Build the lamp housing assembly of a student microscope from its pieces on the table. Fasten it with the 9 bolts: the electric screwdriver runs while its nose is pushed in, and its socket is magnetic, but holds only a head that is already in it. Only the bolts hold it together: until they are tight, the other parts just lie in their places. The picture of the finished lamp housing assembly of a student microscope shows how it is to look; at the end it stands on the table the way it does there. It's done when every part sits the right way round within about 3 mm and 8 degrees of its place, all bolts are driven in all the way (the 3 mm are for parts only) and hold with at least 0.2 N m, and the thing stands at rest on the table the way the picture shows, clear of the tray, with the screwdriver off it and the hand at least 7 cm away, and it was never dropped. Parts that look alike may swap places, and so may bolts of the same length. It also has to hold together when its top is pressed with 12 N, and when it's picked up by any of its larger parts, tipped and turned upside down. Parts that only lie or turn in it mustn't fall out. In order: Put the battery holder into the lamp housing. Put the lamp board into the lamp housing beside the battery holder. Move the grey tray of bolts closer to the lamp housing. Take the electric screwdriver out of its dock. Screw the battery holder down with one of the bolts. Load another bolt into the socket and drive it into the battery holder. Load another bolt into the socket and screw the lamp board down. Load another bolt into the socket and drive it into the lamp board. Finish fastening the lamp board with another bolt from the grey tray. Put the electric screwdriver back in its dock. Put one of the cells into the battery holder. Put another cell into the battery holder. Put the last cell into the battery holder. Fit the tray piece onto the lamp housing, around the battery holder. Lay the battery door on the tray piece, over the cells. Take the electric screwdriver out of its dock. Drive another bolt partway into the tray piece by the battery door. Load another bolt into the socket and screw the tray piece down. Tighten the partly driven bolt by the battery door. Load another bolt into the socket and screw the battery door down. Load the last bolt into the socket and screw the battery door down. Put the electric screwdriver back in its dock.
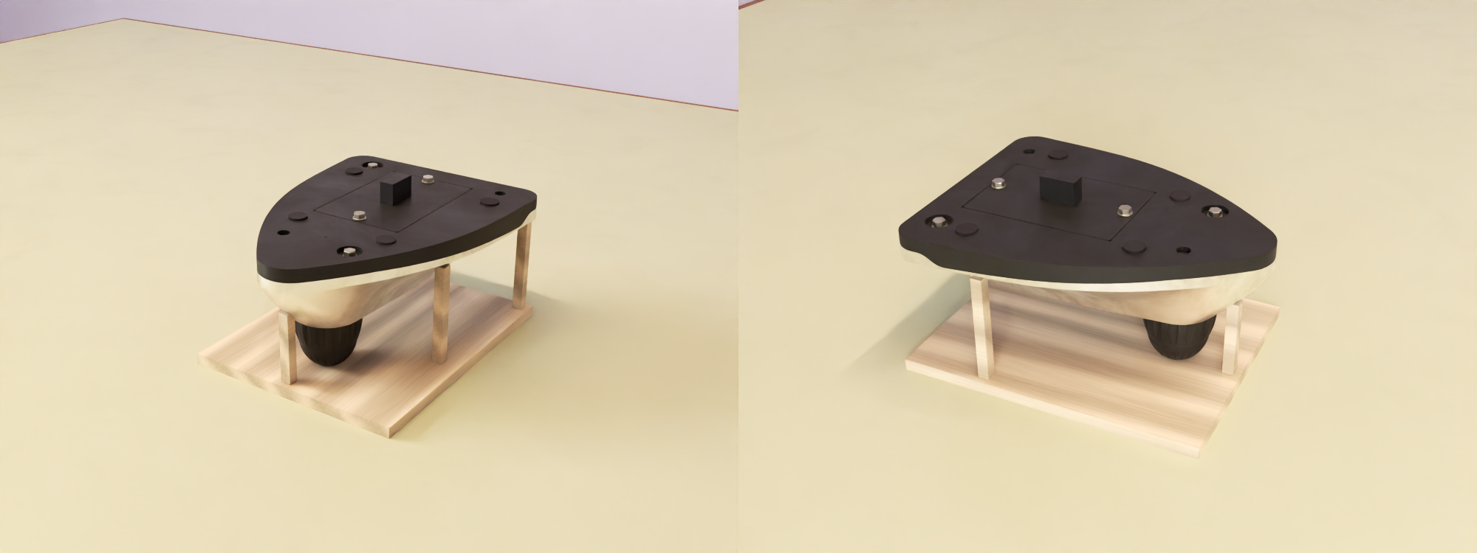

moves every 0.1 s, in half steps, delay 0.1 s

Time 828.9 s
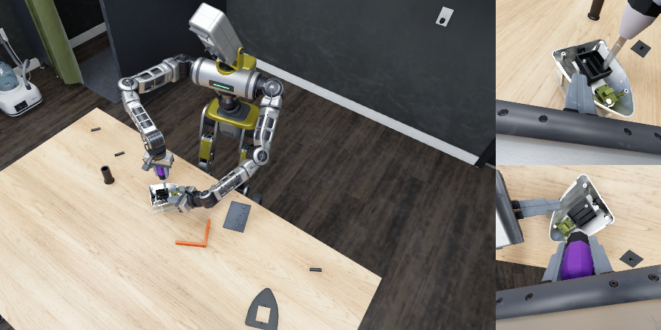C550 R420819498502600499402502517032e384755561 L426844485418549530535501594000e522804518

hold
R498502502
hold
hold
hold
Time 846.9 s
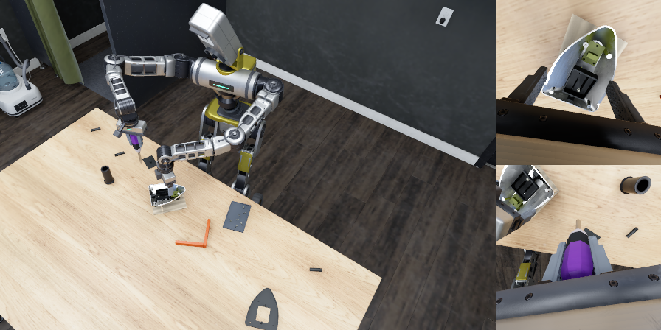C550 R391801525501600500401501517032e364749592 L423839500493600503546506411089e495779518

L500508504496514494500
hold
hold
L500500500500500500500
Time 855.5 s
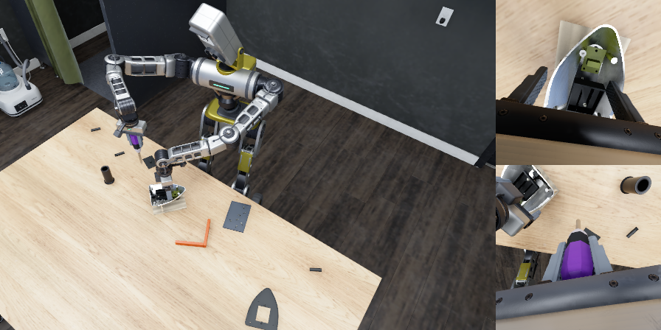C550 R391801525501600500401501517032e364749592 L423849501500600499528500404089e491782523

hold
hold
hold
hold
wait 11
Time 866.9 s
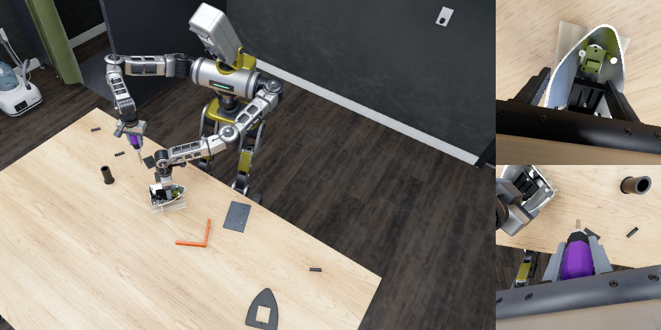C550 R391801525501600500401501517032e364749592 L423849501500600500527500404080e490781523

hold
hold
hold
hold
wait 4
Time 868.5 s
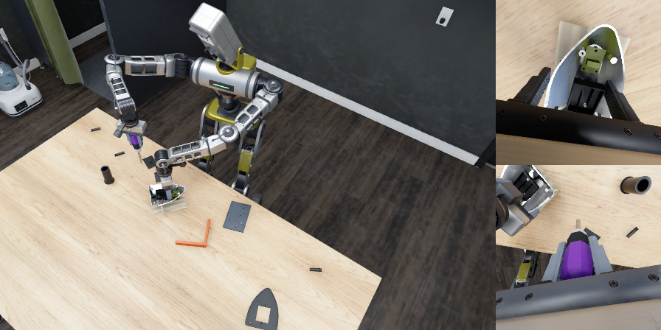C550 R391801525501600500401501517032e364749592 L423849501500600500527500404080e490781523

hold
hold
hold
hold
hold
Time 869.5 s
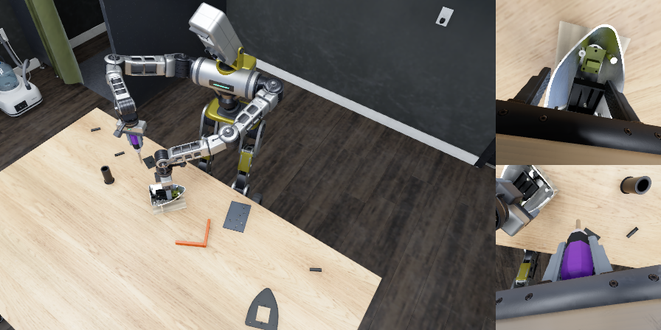C550 R391801525501600500401501517032e364749592 L423849501500600500527500404080e490781523

hold
hold
L500502500500498500504
hold
hold
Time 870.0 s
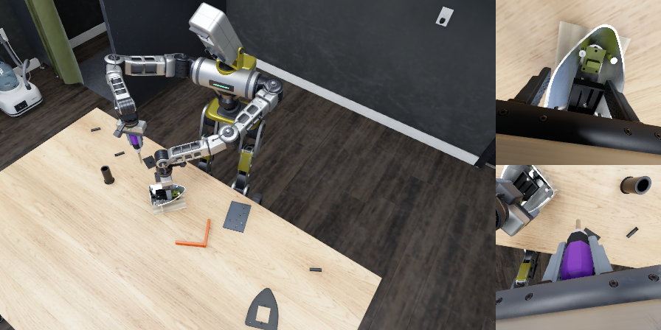C550 R391801525501600500401501517032e364749592 L423849501500600500528500404077e490781523

hold
hold
hold
hold
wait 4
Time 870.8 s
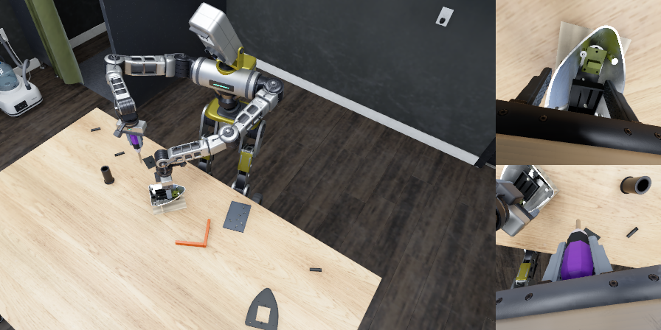C550 R391801525501600500401501517032e364749592 L423849501500600500528500404077e490782523

hold
hold
hold
hold
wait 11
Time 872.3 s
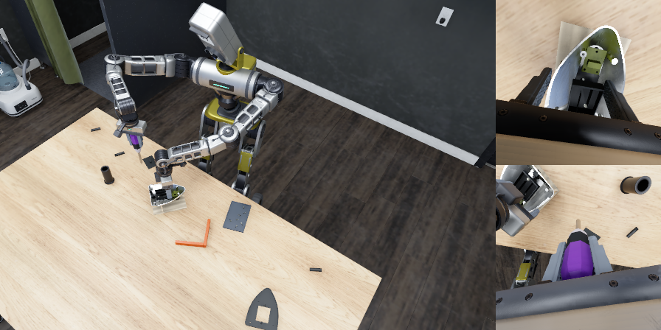C550 R391801525501600500401501517032e364749592 L423849501500600500528500404077e490782523

hold
hold
hold
hold
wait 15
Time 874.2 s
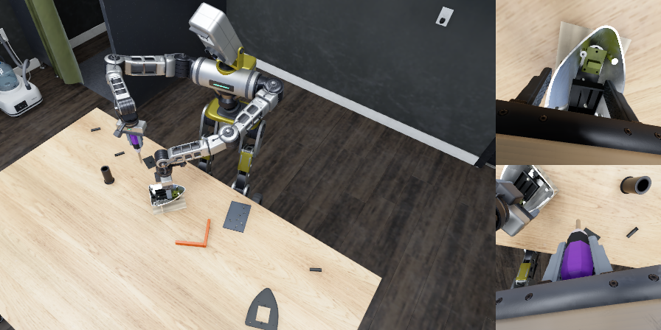C550 R391801525501600500401501517032e364749592 L423849501500600500528500404077e490782523

hold
hold
hold
hold
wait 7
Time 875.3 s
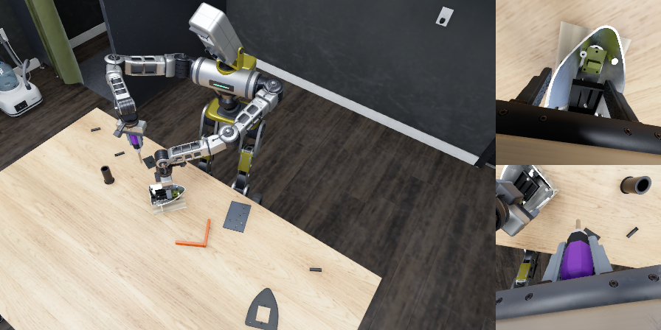C550 R391801525501600500401501517032e364749592 L423849501500600500528500404077e490782523

hold
hold
hold
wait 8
L500502498500500500514
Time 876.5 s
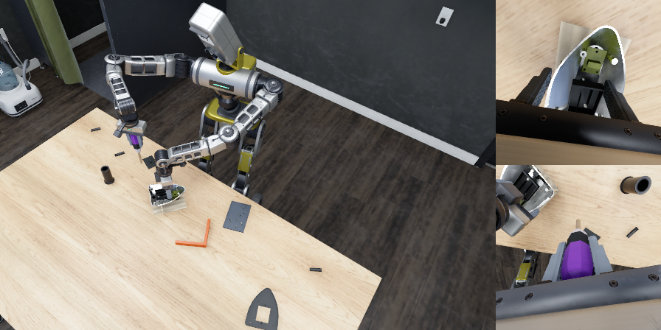C550 R391801525501600500401501517032e364749592 L423849501500600500528500404077e490782523

L500502498500500500512
hold
hold
hold
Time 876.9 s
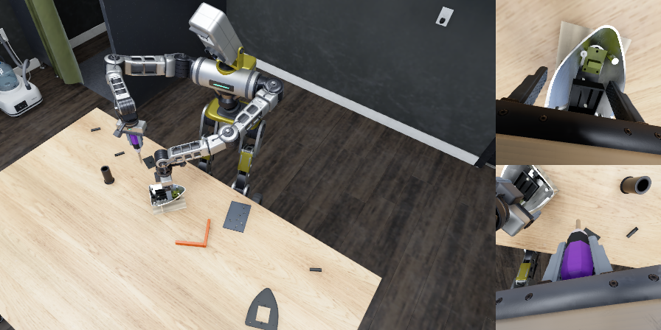C550 R391801525501600500402501517032e364749592 L423849501500600500528500404089e490781523

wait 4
L500496498
L502488498
L502476496
L502470492
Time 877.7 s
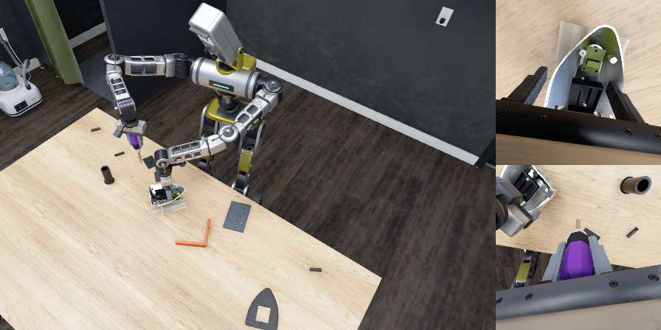C550 R391801525501600500401501517032e364749592 L423848501500600500528500404089e491781522

L505476480
L509488470
L509502470
L507510478
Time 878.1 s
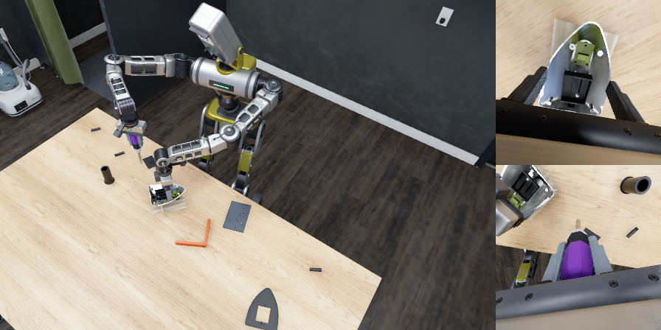C550 R391801525501600500401501517032e364749592 L424843496500600500528500404089e491779521

L503516488
L502520496
L500520500
L500516500
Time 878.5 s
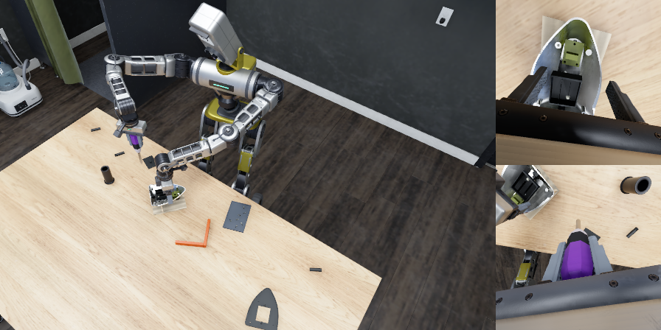C550 R391801525501600500402501517032e364749592 L425846493500600500528500404089e490780523

L500512500
L500508500
L500504500
hold
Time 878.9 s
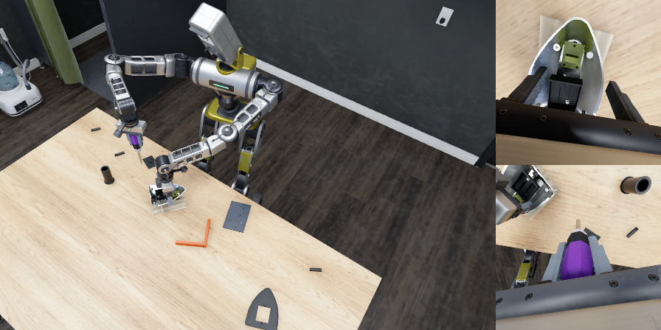C550 R391801525501600500401501517032e364749592 L425849493500600500528500404089e489781524

hold
hold
hold
hold
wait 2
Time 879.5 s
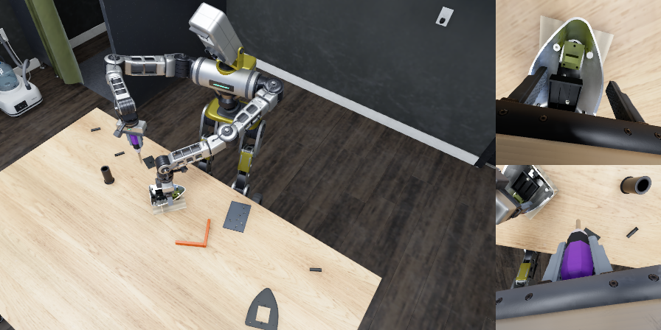C550 R391801525501600500401501517032e364749592 L425849493500600500528500404089e489781524

hold
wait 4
L500504500498500500493
hold
hold
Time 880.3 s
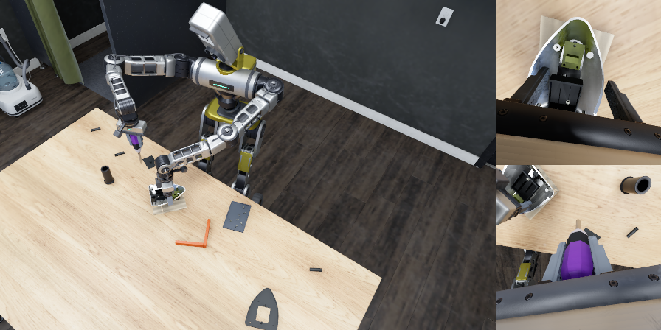C550 R391801525501600500402501517032e364749592 L425849493500600500528500404082e489781524

hold
hold
hold
L500500500500500500494
hold
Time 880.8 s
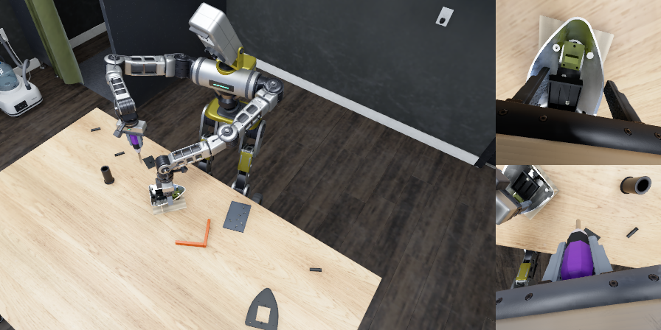C550 R391801525501600500402501517032e364749592 L425849493500600500528500404082e489781524

L500500500
hold
hold
L500500500500500500506
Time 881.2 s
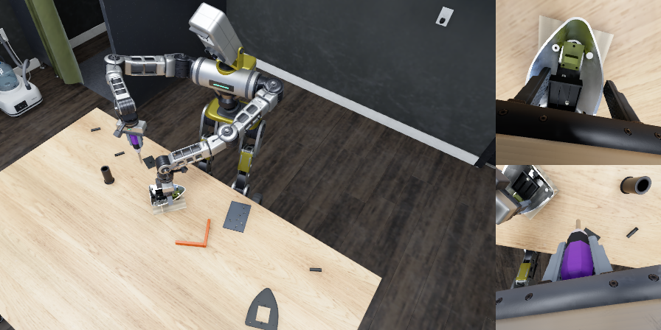C550 R391801525501600500401501517032e364749592 L425849493500600500528500404080e489781524

hold
hold
hold
hold
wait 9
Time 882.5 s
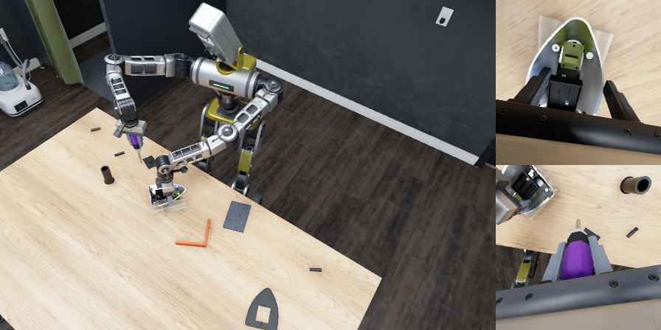C550 R391801525501600500401501517032e364749592 L425849493500600500528500404079e489781524

hold
hold
hold
hold
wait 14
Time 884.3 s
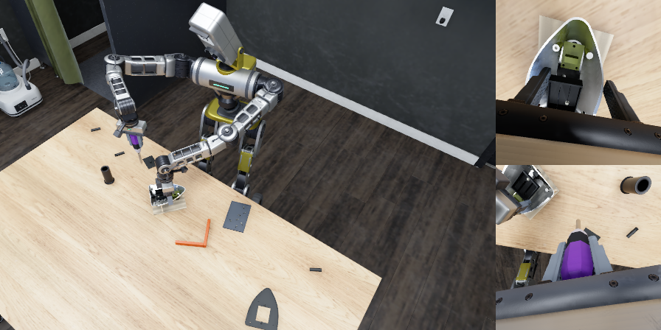C550 R391801525501600500401501517032e364749592 L425849493500600500528500404079e489781524

hold
hold
hold
hold
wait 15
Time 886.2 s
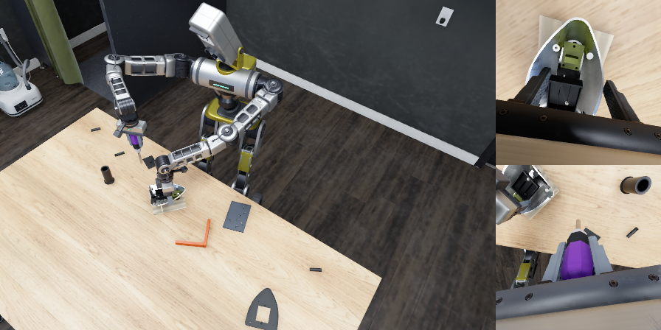C550 R391801525501600500401501517032e364749592 L425849493500600500528500404079e489781524

hold
hold
hold
hold
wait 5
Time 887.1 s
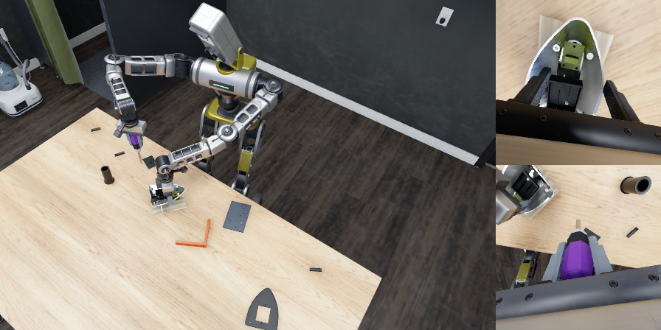C550 R391801525501600500401501517032e364749592 L425849493500600500528500404079e489781524

hold
hold
hold
hold
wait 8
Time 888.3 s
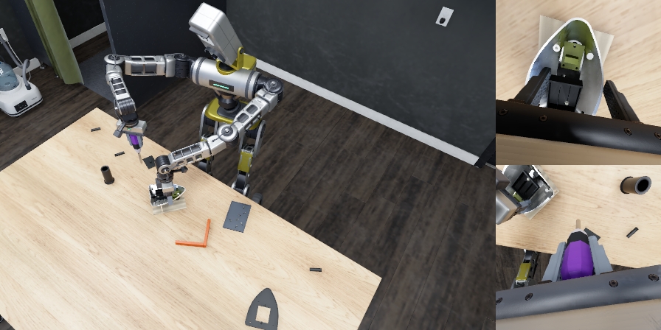C550 R391801525501600500401501517032e364749592 L425849493500600500528500404079e489781524

hold
hold
hold
hold
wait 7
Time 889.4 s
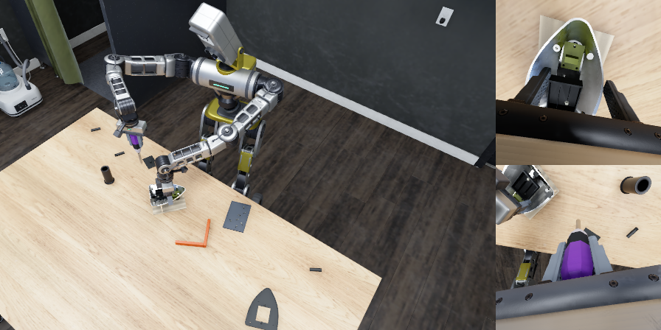C550 R391801525501600500401501517032e364749592 L425849493500600500528500404079e489781524

hold
hold
hold
hold
hold
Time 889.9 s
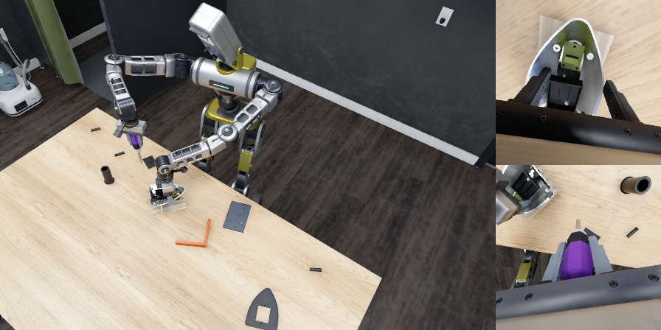C550 R391801525501600500401501517032e364749592 L425849493500600500528500404079e489781524

hold
hold
hold
hold
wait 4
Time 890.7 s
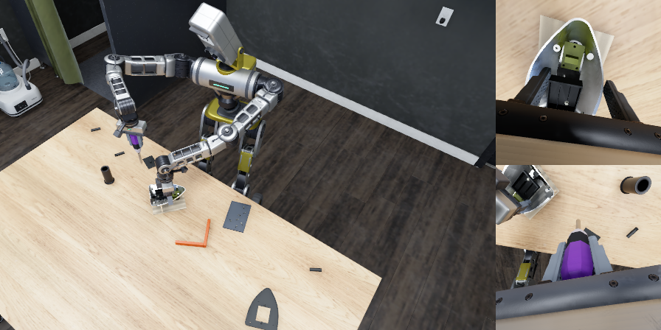C550 R391801525501600500401501517032e364749592 L425849493500600500528500404079e489781524

hold
hold
hold
hold
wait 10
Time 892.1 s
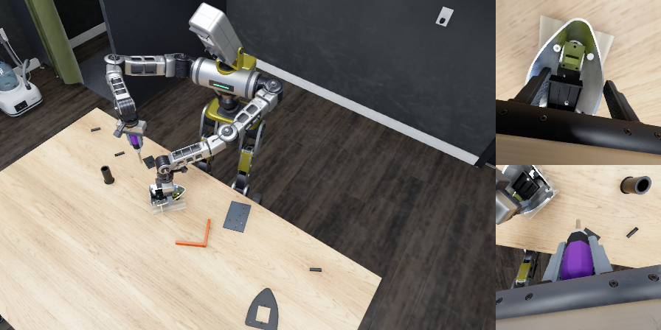C550 R391801525501600500401501517032e364749592 L425849493500600500528500404079e489781524

L500500500500500500514
hold
L500500500500500500495
hold
L500502502500500500500
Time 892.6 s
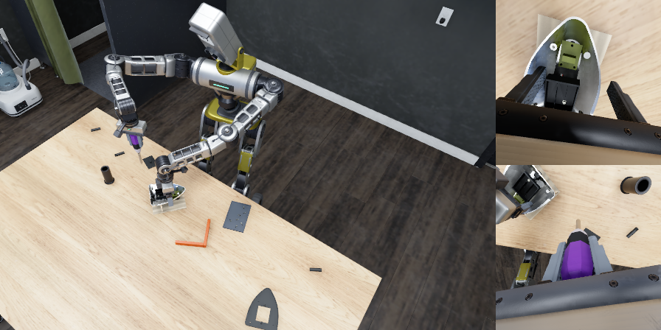C550 R391801525501600500401501517032e364749592 L425849493500600500528500404085e489781524

hold
hold
L500502498500500500495
hold
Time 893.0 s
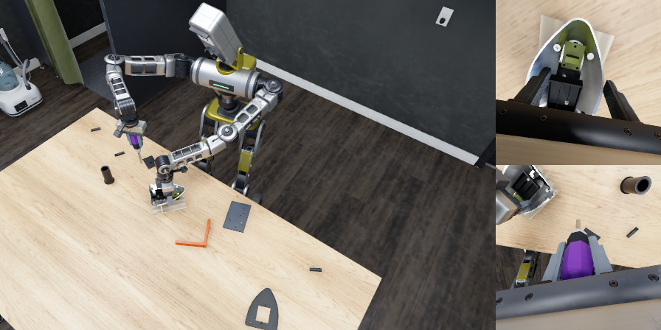C550 R391801525501600500402501517032e364749592 L425849493500600500528500404079e489781524

hold
L500500500
hold
L500500500500500500506
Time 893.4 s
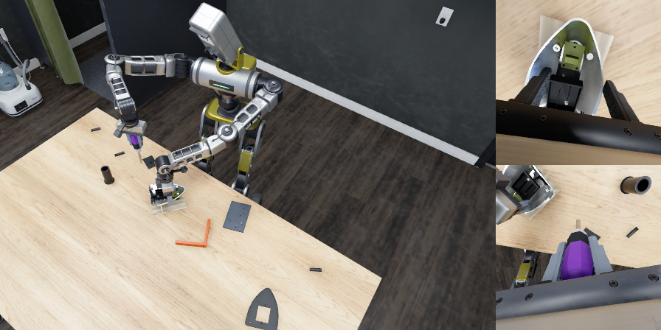C550 R391801525501600500401501517032e364749592 L425849493500600500528500404078e489781524

hold
hold
hold
hold
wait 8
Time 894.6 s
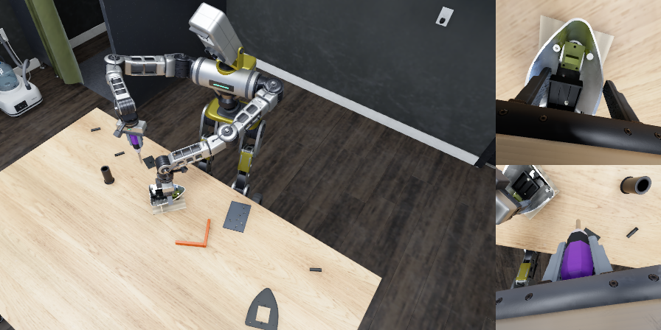C550 R391801525501600500401501517032e364749592 L425849493500600500528500404078e489781524

hold
hold
hold
hold
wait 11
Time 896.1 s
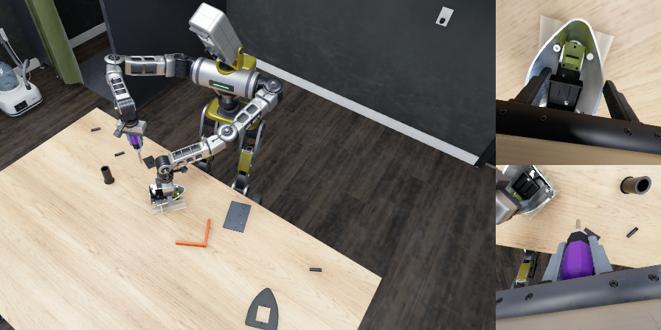C550 R391801525501600500401501517032e364749592 L425849493500600500528500404078e489781524

hold
hold
hold
hold
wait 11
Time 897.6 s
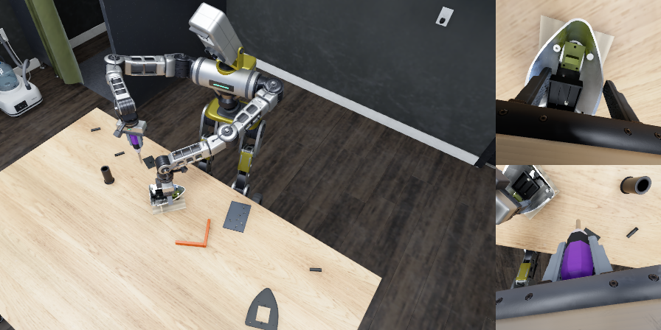C550 R391801525501600500401501517032e364749592 L425849493500600500528500404078e489781524

hold
hold
hold
hold
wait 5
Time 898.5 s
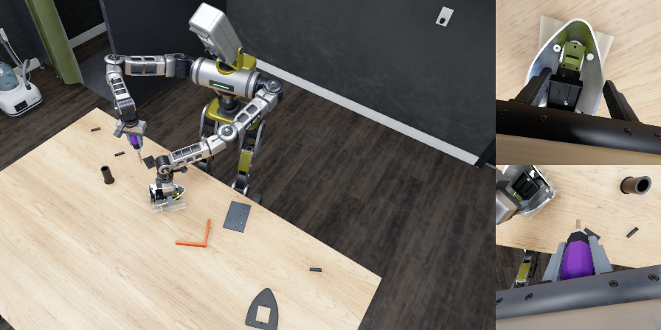C550 R391801525501600500401501517032e364749592 L425849493500600500528500404078e489781524

hold
hold
hold
hold
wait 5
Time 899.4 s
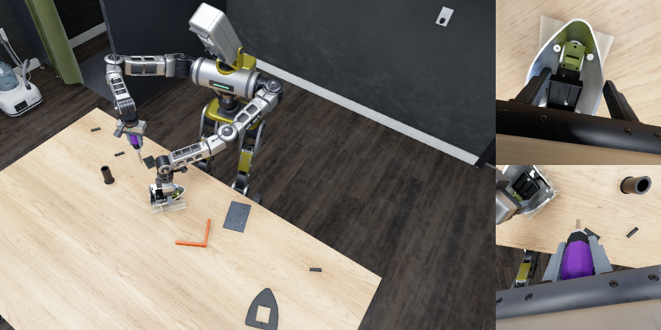C550 R391801525501600500401501517032e364749592 L425849493500600500528500404078e489781524

hold
hold
hold
hold
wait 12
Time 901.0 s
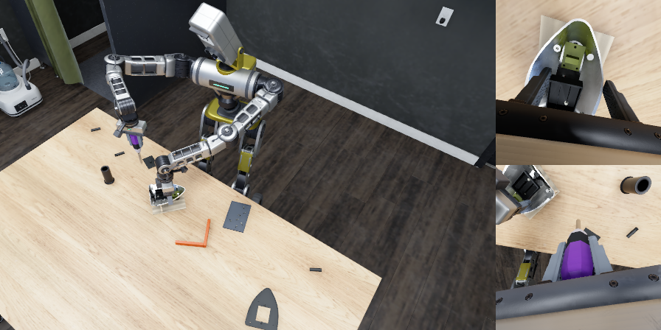C550 R391801525501600500401501517032e364749592 L425849493500600500528500404078e489781524

hold
hold
hold
hold
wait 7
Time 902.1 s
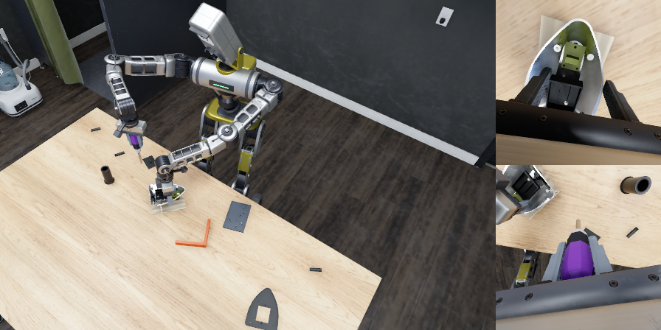C550 R391801525501600500401501517032e364749592 L425849493500600500528500404078e489781524

hold
hold
hold
hold
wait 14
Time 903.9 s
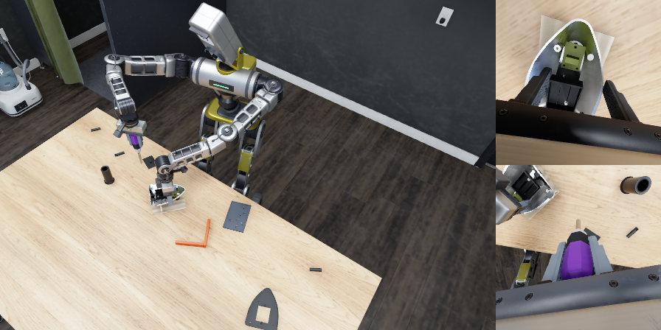C550 R391801525501600500401501517032e364749592 L425849493500600500528500404078e489781524

hold
hold
hold
hold
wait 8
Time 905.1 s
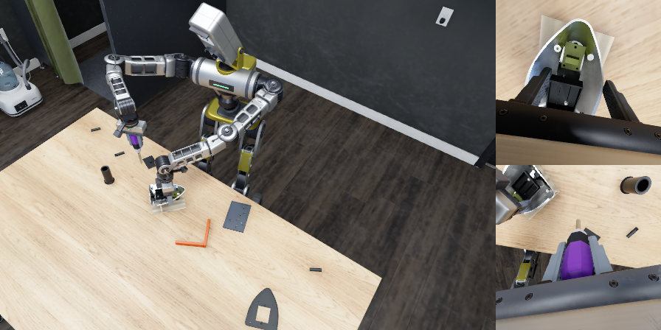C550 R391801525501600500401501517032e364749592 L425849493500600500528500404078e489781524

hold
hold
hold
hold
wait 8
